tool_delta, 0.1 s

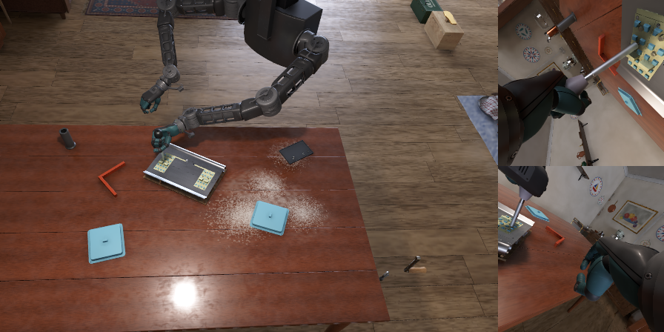R -384 1323 1271, -28 90 -32, -59 -43 -69, 2, tips 17 34 106, 18 60 108, 7 43 74, -10 40 66. L -293 1246 980, -17 6 -98, 98 -6 -18, 0, tips 36 -63 103, 20 -35 70, 5 -33 70, -9 -31 64. Base. Camera 1419, 6 80 59, 100 -8 0

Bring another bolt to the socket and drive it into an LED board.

R500500500500500500501t500500501i500500500m500501499r500500500 L502500498500500500500t499499499i501491486m500486491r499488486 B500500500
